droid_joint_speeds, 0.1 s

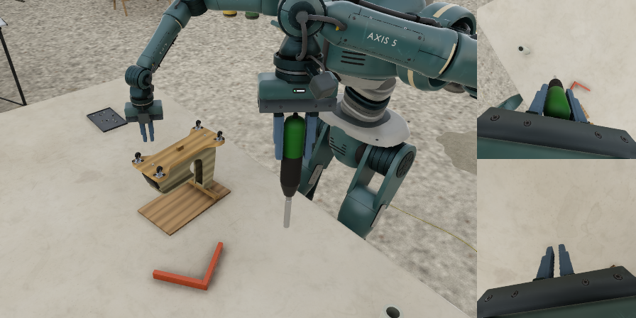R joints 88 58 -123 79 -84 56 137, 467 -417 71, -1 0 -100, -88 47 1, 11. L joints 111 43 -91 86 96 -106 97, 510 264 424, 7 12 -99, 82 -58 -1, 34. Torso joints 450. Base. Camera 896 636 800, -48 -64 -60, -80 60 0

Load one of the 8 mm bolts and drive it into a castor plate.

[0.00, 0.02, 0.00, 0.01, 0.00, -0.01, -0.01, 0.90, 0.01, 0.00, 0.01, 0.03, 0.01, -0.01, 0.03, 1.00, 0.000, 0.002, -0.110, 0.00]
